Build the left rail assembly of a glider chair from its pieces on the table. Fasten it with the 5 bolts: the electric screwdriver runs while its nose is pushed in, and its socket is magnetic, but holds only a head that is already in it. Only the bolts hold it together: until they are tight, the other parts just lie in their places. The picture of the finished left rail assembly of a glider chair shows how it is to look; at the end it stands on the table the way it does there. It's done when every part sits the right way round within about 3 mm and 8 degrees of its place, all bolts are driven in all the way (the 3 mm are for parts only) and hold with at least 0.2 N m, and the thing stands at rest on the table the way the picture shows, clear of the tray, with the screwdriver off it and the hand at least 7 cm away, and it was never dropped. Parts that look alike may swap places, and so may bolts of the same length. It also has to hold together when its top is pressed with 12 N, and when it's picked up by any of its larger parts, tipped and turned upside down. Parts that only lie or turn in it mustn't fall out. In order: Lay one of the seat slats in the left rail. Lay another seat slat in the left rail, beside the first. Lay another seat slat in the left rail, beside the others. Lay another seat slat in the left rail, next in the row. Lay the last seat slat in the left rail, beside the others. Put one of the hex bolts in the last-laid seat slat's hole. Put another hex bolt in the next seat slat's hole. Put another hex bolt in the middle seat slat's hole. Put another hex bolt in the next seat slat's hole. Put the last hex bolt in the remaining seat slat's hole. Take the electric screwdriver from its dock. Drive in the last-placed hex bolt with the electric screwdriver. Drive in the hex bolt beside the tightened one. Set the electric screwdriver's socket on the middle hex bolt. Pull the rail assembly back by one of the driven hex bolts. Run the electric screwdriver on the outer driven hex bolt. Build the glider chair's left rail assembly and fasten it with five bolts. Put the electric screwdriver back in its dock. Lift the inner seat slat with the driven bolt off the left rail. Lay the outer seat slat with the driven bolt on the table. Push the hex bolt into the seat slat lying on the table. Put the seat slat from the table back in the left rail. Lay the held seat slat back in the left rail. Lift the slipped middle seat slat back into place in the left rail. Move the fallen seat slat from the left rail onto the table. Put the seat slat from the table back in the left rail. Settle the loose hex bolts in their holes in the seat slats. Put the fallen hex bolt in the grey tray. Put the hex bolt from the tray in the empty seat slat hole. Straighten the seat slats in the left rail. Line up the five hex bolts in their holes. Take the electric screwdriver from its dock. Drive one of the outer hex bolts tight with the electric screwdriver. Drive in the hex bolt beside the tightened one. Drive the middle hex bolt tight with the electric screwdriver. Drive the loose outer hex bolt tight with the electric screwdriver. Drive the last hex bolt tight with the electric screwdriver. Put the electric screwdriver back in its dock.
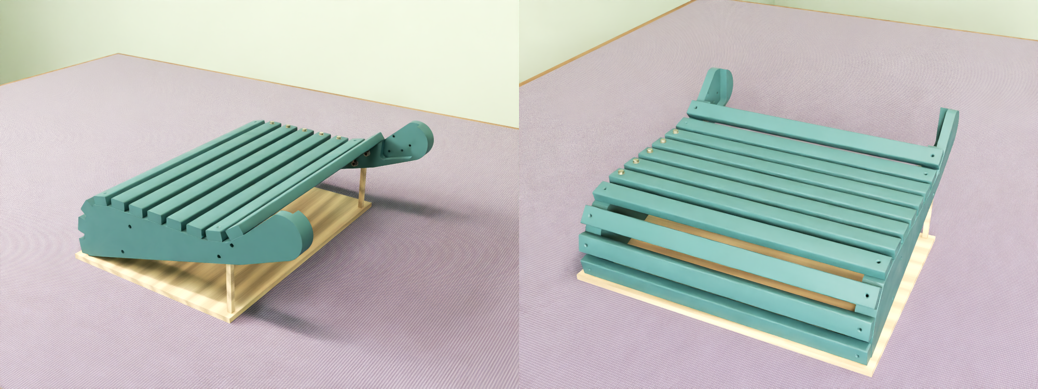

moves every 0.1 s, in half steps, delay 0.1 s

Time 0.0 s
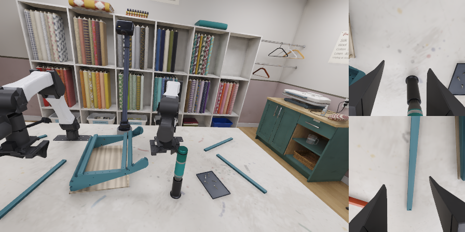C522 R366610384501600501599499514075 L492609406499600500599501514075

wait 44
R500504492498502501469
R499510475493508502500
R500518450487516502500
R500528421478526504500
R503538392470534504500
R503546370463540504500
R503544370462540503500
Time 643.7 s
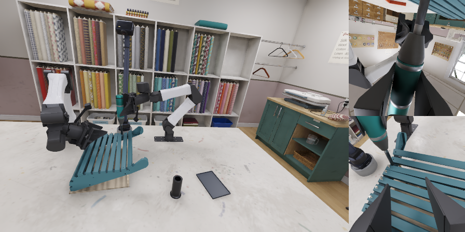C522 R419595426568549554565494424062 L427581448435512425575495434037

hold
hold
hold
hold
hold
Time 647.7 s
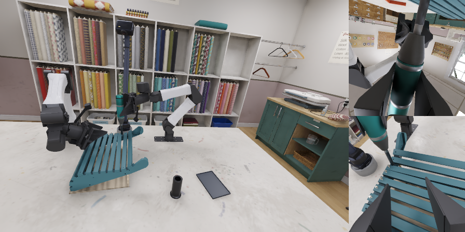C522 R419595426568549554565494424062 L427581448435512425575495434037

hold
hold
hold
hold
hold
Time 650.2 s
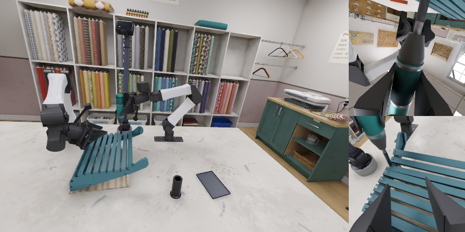C522 R419595426568549554565494424062 L427579448435510425575499434037

L494428498
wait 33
L497428497
L499426496496502528500
L499424496495502530500
L499422496
L499418496495502532500
L499416498494502534500
L499414498
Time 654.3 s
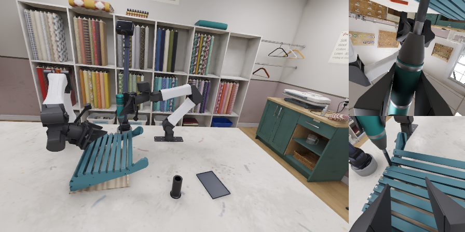C522 R419595426568549554565494424062 L427579448434510426575499434037

L501414498494502534500
hold
hold
hold
L499422498
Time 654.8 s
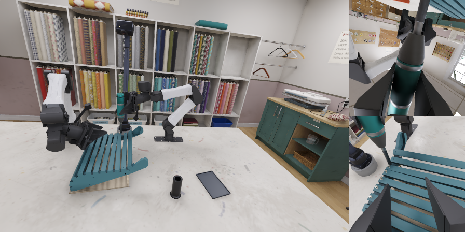C522 R419595426568549554565494424062 L427578448433509426574501433037

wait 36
L497428497494500527500
hold
L499426498
hold
L499424498495502530500
hold
L499422496
hold
hold
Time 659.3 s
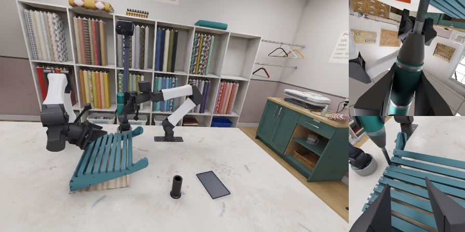C522 R419595426568549554565494424062 L427578448432509427573501432037

L499422498
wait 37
L497422497493500529500
L497424497494502527500
hold
L497424497493504529500
L497422497
L497418497
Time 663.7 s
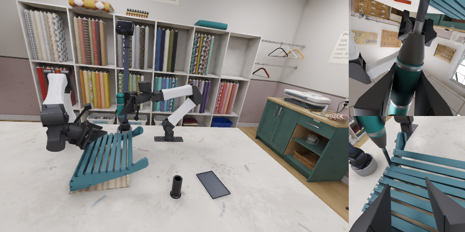C522 R419595426568549555565494424062 L427578448432510428573500431037

L496416499493504531500
hold
L498416499
L499416498493502531500
hold
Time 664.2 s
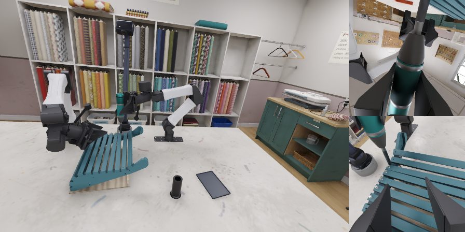C522 R419595426568549555565494424062 L427578448430510429571501430037

hold
hold
hold
hold
hold
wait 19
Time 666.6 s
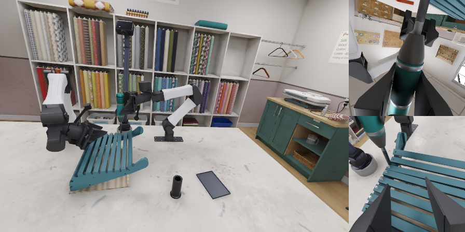C522 R419595426568549555565494424062 L427578448430509430571501429037

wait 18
L497420497493500529500
L497422497
hold
L497420497
L499420496
L499418496
hold
hold
L499416496493500531500
hold
hold
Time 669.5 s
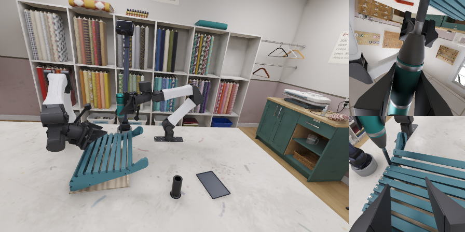C522 R419595426568549555565494424062 L427578448429510430571501429037

L499414498
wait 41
L499418498
L497420497493502529500
hold
L497420497493504529500
L497418497
L497414497493504531500
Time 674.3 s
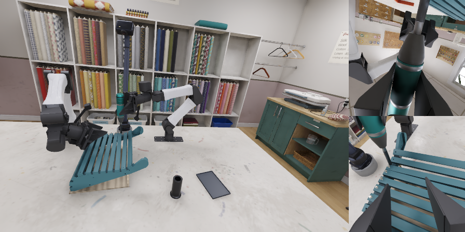C522 R419595426568549555565494424062 L427578447429510430570501429037

L496412499492504533500
L498410499
L498408499490504533500
hold
hold
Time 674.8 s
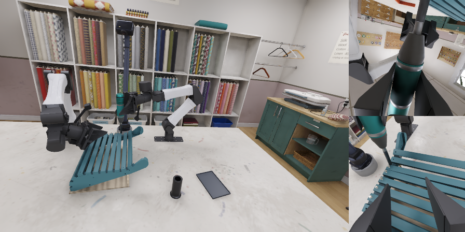C522 R419595426568549555565494424062 L427578448428510432569502427037

hold
hold
hold
L499414496491500531500
hold
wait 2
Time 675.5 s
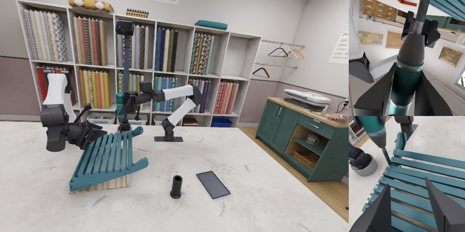C522 R419595426568549555565494424062 L427578448427510433568502427037

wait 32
L499416498
L497420497492502529500
hold
hold
L497418495492502529500
L497416495492504529500
L499416496491504531500
L499414496
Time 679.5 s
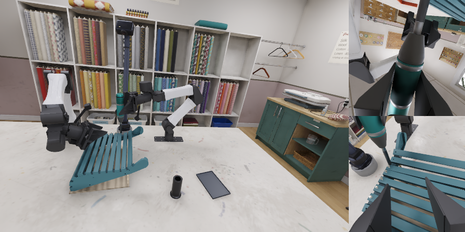C522 R419595426568549555565494424062 L427578447426510434567502426037

hold
L496412499
hold
hold
hold
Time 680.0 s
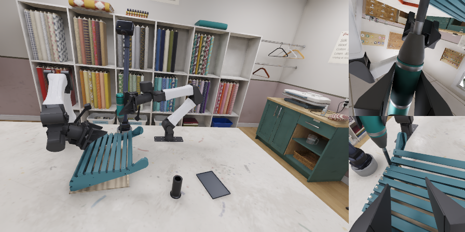C522 R419595426568549555565494424062 L427578447425510435566503425037

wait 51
R504500495502502501500
R508508479494502505500
R517514457485504510500
R533520430473508515500
R546524401459512517500
R556530379450516521500
R560534366445520523500
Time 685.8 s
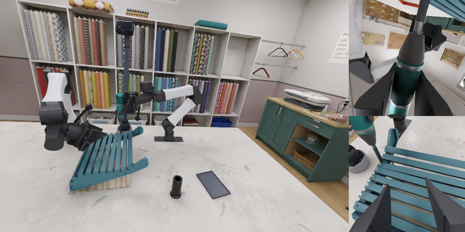C522 R422595420568555548563489423062 L427577447425510435566503425037

R563538356443524523500
R562538347443528523500
R560536345444532521500
R557532348448534520500
R550528367454532516500
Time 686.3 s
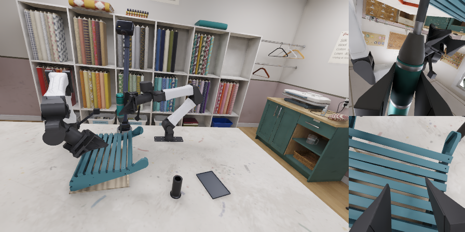C522 R431598400566572523557473422062 L427577447425510435566503425037

R541520389463526512500
R530516419474520509500
hold
hold
hold
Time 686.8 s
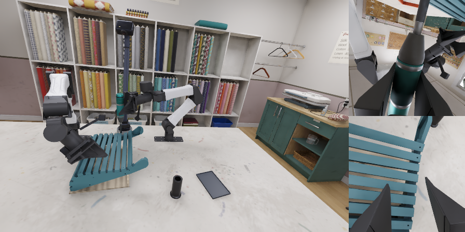C522 R436600387564577503549462422062 L427577447425510435566503425037

R509508482495504503500
hold
hold
hold
hold
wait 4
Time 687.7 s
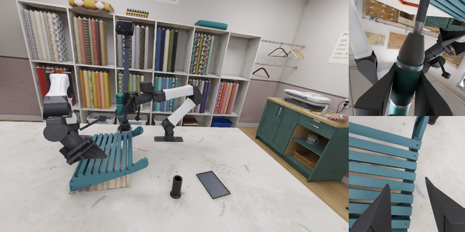C522 R436600386563578501548462421062 L427577447425510435566503425037

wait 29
R507506492
R495498511502498499500
R479490536510494495500
R466486567521486492500
R451484602535480487500
R441474631544474484500
R434462645550472479500
R436456654553472476500
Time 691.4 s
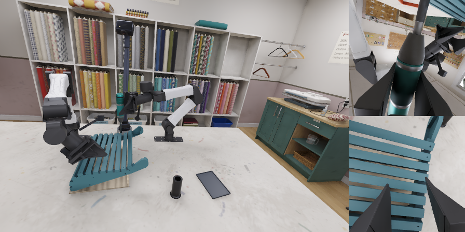C522 R432602393564576511552469420062 L427577447425510435566503425037

R440454660556472473500
R445452657557474471500
R451448646555476470500
R462450622548482472500
R472452594539486474500
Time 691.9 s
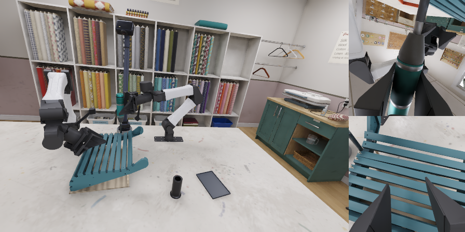C522 R422599415566563541561487421062 L427577447425510435566503425037

R481458565
R488464540
hold
hold
hold
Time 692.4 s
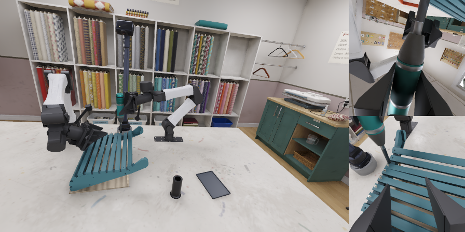C522 R419596426568550554565495424062 L427577447425510435566503425037

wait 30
L497418497
L497448497494500519500
L494490498499500504500
L502544501505502483500
L512598503511502464500
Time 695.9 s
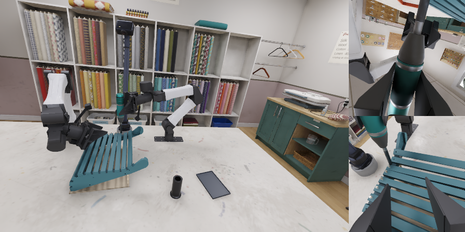C522 R419595427568549554565494424062 L427578447425511435566502425037

L514606502511502462500
L516600503511502464500
hold
hold
hold
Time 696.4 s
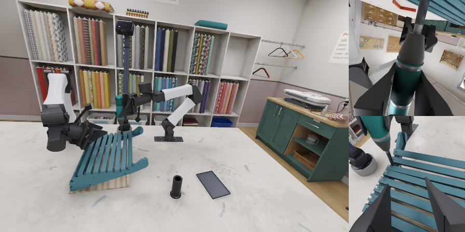C522 R419595427568549554565494424062 L427581447426515435566500425037

hold
L517590511513502469500
L516586511
hold
hold
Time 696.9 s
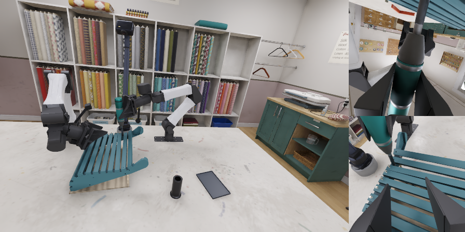C522 R419595427568549554565494424062 L427584447426518435566499425037

hold
hold
hold
hold
hold
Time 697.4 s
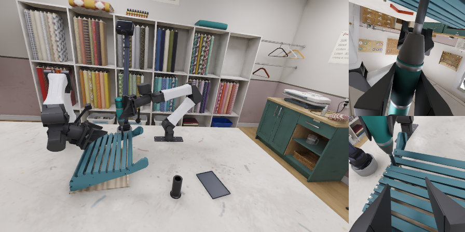C522 R419595427568549554565494424062 L427584446427517434566498425037

hold
hold
hold
hold
hold
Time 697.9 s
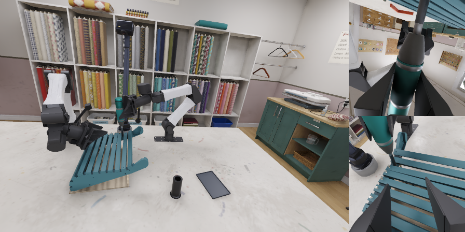C522 R419595427568549554565494424062 L427584446427517434566498425037

hold
hold
hold
hold
hold
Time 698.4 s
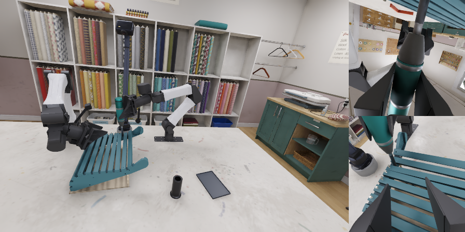C522 R419595427568549554565494424062 L427584446427517434566498425037

hold
hold
hold
hold
hold
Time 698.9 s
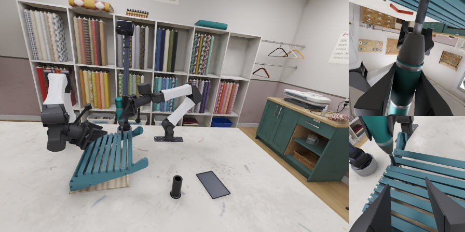C522 R419595427568549554565494424062 L427584446427517434566498425037

hold
hold
hold
hold
hold
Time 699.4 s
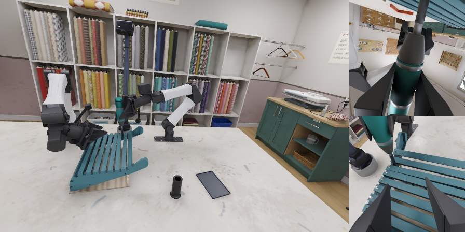C522 R419595427568549554565494424062 L427584446427517434566498425037

hold
hold
hold
hold
hold
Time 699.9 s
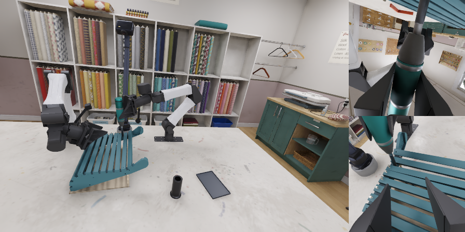C522 R419595427568549554565494424062 L427584446427517434566498425037

hold
hold
hold
hold
hold
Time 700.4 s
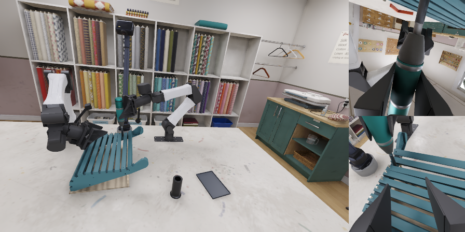C522 R419595427568549554565494424062 L427584446427517434566498425037

hold
hold
hold
hold
hold
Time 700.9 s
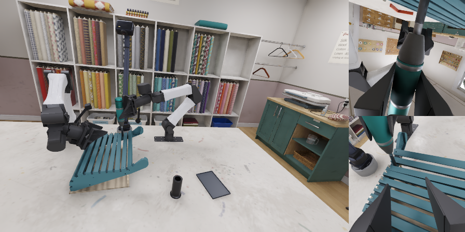C522 R419595427568549554565494424062 L427584446427517434566498425037

hold
hold
hold
hold
hold
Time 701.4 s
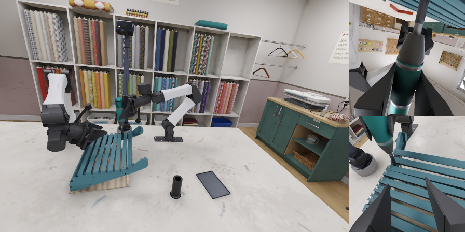C522 R419595427568549554565494424062 L427584446427517434566498425037

hold
hold
hold
hold
hold
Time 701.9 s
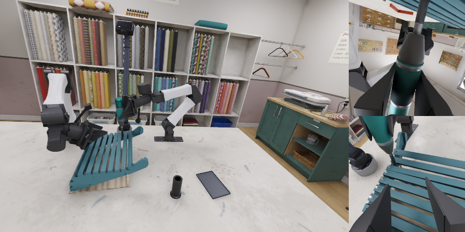C522 R419595427568549554565494424062 L427584446427517434566498425037

hold
hold
hold
hold
hold
